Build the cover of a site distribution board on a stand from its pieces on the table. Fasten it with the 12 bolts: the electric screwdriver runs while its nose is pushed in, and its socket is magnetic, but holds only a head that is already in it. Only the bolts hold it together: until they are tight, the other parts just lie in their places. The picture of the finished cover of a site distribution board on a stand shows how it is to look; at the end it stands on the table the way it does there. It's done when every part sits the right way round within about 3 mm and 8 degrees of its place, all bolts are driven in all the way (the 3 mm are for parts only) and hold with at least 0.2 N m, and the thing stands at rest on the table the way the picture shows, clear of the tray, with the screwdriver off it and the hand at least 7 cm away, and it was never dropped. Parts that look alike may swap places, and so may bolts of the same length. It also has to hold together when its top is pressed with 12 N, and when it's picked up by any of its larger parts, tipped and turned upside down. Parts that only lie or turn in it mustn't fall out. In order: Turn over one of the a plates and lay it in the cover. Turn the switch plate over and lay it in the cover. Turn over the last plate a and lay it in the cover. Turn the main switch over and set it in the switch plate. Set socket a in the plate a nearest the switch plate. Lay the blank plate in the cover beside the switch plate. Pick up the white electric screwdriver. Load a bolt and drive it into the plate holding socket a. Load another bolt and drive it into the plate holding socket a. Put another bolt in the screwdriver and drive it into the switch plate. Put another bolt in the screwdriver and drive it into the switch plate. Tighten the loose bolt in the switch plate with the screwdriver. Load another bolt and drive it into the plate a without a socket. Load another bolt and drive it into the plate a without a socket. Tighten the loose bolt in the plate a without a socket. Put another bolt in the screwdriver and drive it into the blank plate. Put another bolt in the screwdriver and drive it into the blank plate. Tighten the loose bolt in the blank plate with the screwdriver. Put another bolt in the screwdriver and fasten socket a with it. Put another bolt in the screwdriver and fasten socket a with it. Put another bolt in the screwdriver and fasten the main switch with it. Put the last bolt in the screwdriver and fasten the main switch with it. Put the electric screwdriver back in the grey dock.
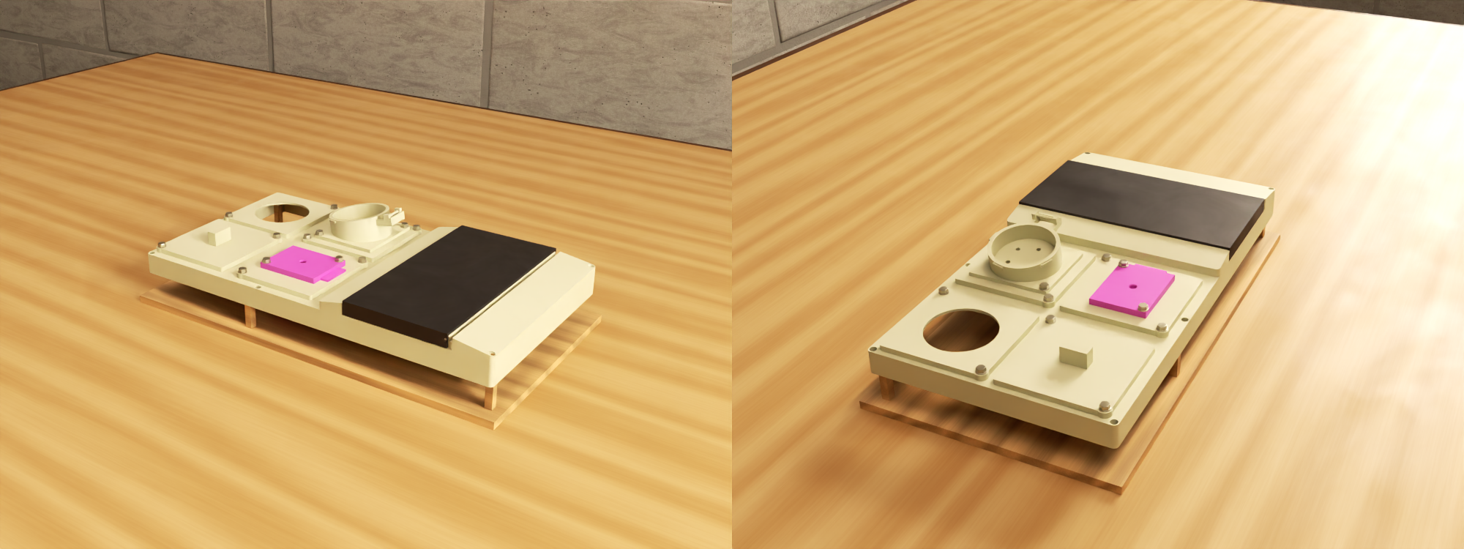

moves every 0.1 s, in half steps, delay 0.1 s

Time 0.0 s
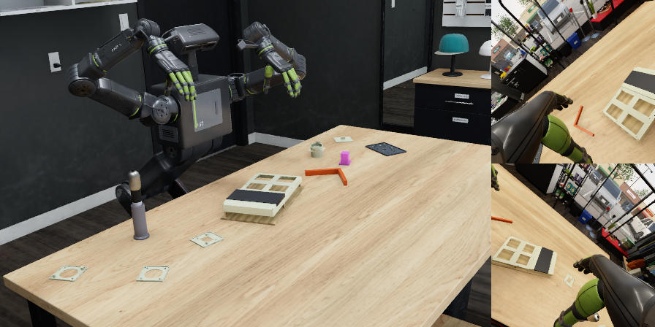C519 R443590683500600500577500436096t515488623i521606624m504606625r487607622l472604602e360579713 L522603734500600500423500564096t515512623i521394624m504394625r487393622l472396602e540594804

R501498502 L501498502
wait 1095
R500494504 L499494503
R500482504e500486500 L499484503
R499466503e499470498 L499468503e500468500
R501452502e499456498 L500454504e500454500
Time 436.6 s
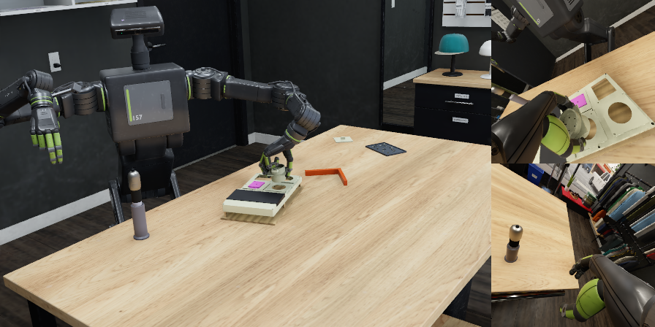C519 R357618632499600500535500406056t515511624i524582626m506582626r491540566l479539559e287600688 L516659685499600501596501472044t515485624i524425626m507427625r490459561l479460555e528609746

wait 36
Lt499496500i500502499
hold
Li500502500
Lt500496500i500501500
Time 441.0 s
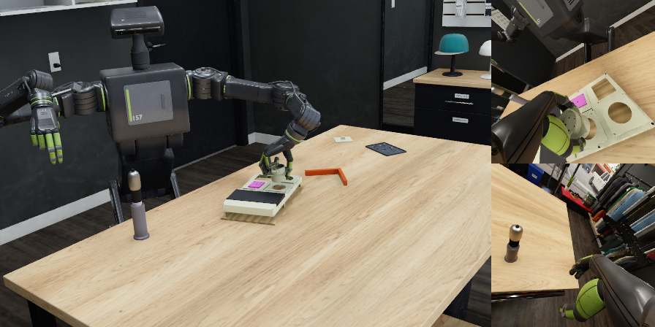C519 R357618632499600500535500406056t515511624i524582626m506582626r491540566l479539559e287600688 L516659685499600501596501472044t515485624i524425625m506427625r490459561l479460555e528609746

Lm500502500
hold
hold
Lt500496500
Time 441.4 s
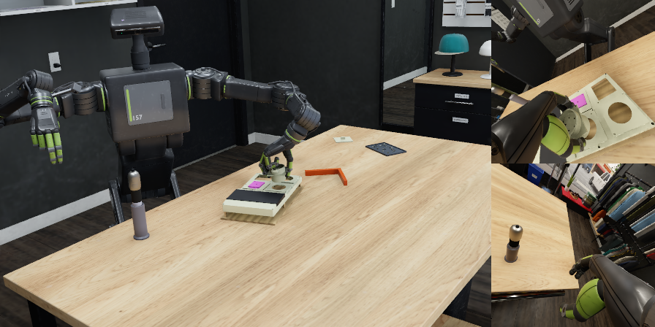C519 R357618632499600500535500406056t515511624i524582626m506582626r491540566l479539559e287600688 L516659685499600501596501472044t515485624i524425625m506427626r490459561l479460555e528609746

hold
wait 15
Lt499496500m501503499
hold
hold
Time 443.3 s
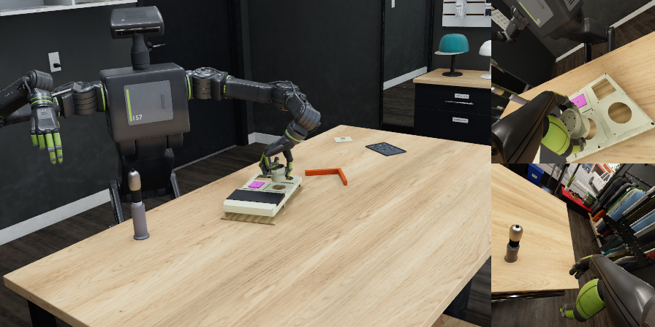C519 R357618632499600500535500406056t515511624i524582626m506582626r491540566l479539559e287600688 L516659685499600501596501472044t514485624i524425625m507427625r490459561l479460555e528609746

hold
Lt501496499
hold
hold
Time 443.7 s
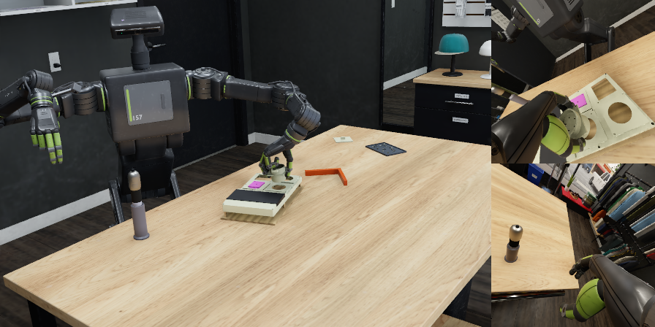C519 R357618632499600500535500406056t515511624i524582626m506582626r491540566l479539559e287600688 L516659685499600501596501472044t515485624i524425625m507427625r490459561l479460555e528609746

Lt500496500
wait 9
Lt501496500
hold
hold
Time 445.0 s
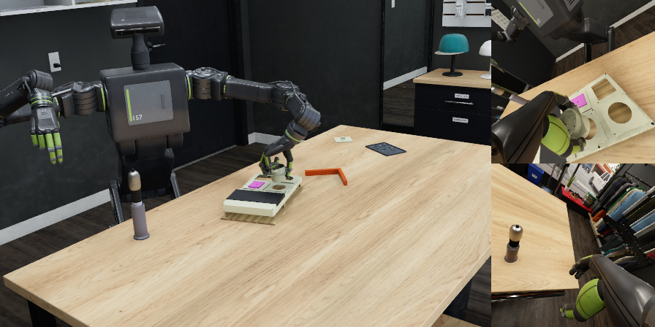C519 R357618632499600500535500406056t515511624i524582626m506582626r491540566l479539559e287600688 L516659685499600501596501472044t515485624i524425625m507427625r490459561l479460555e528609746

Lt500496500
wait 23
Lt499496499
hold
hold
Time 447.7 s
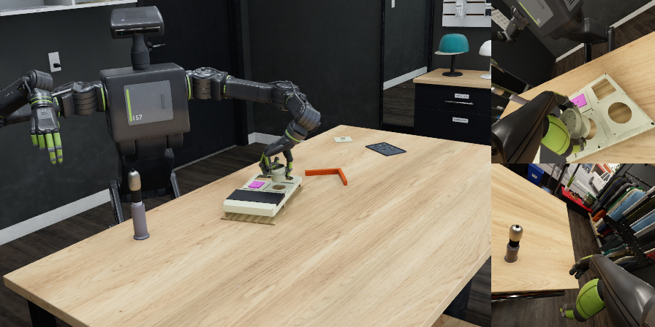C519 R357618632499600500535500406056t515511624i524582626m506582626r491540566l479539559e287600688 L516659685499600501596501472044t515485624i524425625m507427625r490459561l479460555e528609746

Lt500496500m499503499
hold
hold
hold
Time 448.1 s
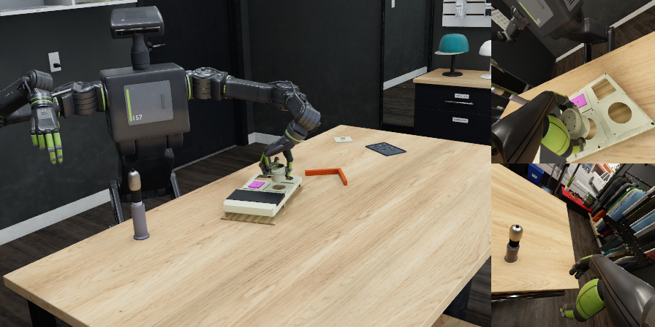C519 R357618632499600500535500406056t515511624i524582626m506582626r491540566l479539559e287600688 L516659685499600501596501472044t515485624i524425625m506427625r490459561l479460555e528609746

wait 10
Lt501496500
hold
hold
hold
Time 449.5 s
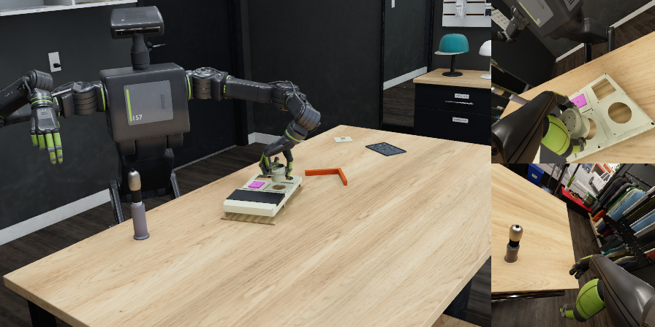C519 R357618632499600500535500406056t515511624i524582626m506582626r491540566l479539559e287600688 L516659685499600501596501472044t515485624i524425625m506427625r490459561l479460555e528609746

hold
hold
Lt499496499
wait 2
Lt500496500
hold
